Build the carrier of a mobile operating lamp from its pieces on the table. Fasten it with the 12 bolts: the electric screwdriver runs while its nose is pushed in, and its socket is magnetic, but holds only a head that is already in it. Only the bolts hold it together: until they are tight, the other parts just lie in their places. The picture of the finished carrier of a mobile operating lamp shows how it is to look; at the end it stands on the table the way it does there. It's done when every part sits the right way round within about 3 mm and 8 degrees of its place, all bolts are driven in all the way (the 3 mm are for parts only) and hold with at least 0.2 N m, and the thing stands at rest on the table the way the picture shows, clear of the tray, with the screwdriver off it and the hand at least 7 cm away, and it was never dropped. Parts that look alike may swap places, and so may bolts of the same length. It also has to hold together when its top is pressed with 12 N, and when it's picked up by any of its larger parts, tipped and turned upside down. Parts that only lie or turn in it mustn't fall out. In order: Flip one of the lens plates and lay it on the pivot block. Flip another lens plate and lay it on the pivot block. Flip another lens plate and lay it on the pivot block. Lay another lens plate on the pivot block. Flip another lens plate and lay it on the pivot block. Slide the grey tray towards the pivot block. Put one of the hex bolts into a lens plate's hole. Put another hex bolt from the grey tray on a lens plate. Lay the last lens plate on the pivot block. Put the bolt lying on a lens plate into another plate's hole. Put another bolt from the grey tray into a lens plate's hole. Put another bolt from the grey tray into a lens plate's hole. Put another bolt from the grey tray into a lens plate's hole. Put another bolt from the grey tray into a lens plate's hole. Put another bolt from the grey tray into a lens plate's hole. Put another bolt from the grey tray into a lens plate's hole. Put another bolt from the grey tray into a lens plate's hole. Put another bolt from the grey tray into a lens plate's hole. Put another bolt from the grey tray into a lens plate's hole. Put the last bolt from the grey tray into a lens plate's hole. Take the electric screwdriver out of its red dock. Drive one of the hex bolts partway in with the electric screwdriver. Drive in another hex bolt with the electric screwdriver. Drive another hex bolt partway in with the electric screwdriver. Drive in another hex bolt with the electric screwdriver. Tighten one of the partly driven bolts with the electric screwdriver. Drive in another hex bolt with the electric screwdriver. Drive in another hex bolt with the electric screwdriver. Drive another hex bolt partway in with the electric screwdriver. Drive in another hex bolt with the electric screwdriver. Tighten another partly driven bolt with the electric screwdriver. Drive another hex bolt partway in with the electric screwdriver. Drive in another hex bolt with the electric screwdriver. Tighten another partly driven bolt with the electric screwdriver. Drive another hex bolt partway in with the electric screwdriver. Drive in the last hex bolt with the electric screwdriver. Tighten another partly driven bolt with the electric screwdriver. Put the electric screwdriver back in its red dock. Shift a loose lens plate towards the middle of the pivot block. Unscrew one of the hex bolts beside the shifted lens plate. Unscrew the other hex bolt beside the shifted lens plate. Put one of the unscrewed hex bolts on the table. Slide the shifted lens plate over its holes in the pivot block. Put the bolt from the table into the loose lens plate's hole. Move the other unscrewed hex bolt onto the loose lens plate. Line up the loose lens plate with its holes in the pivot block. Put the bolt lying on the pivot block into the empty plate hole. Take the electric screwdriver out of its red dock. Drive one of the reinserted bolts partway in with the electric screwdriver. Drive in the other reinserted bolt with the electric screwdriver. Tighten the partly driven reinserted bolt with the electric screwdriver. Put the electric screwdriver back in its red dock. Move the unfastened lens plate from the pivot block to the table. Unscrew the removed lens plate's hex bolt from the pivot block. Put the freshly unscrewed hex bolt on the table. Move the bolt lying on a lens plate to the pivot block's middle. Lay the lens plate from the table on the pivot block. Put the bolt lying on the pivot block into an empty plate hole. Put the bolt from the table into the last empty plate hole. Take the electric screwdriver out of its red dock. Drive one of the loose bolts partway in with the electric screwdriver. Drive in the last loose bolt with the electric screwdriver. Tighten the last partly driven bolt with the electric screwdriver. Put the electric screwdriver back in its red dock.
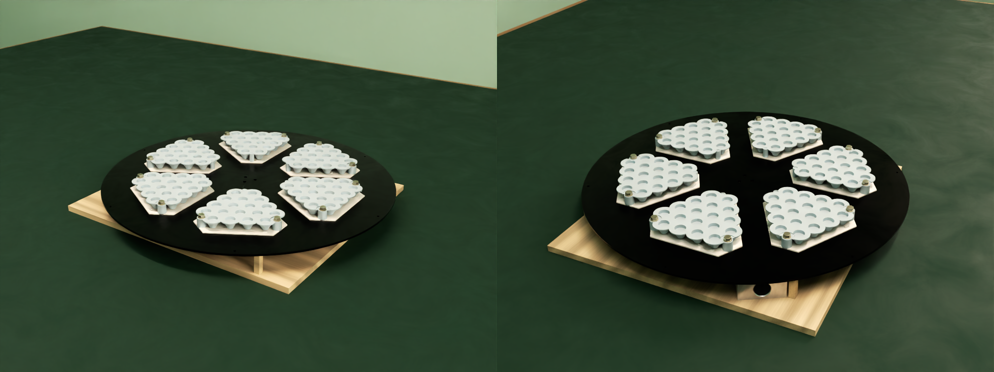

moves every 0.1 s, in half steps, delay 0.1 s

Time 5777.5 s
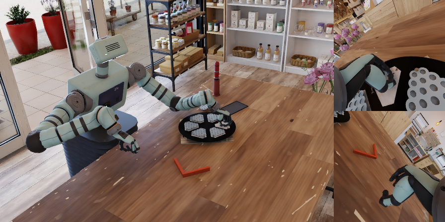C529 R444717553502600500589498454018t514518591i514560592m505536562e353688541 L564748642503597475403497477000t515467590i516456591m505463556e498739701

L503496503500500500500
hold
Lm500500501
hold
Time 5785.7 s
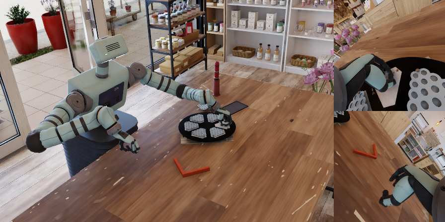C529 R444717553502600500589498454018t514518591i514560592m505536562e353688541 L564747642503597475403497477000t515466590i517456591m506463557e508725713

L500486503
L499486501499500501500
L499484501
L499486501501500501500
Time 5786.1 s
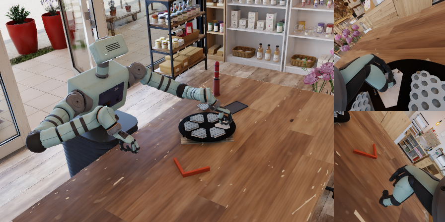C529 R444717553502600500589498454018t514518591i514560592m505536562e353688541 L564744642502597474403496477000t515466590i517456591m506463557e509724713

L499490501
L497492503
hold
hold
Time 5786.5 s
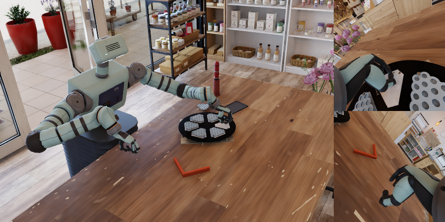C529 R444717553502600500589498454018t514518591i514560592m505536562e353688541 L564743643502597475403496477000t515466590i517456591m506463557e509724713

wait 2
L499498501
R499500501 L499500501
L499500501e494486500
L499500501e489476500
Le484470498
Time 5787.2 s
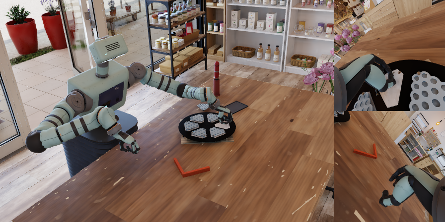C529 R444717553502600500589498454018t514518591i514560592m505536562e352687542 L565743642502597475403496477000t515466590i517456591m506463557e508721713

Le483470497
Re501494510 Le482466496
Le482464496
L499498501e483464494
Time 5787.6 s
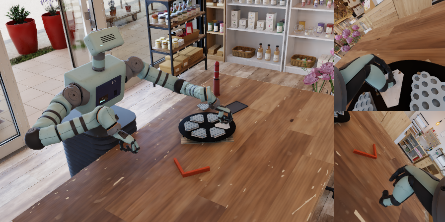C529 R444717553502600500589498454018t514518591i514560592m505536562e352685544 L564743642501597475403496477000t515466590i517456591m506463557e504713713

R499498501 Le485468493
R499496501 L499496501e487474493
hold
R499496501 L499496501e496492496
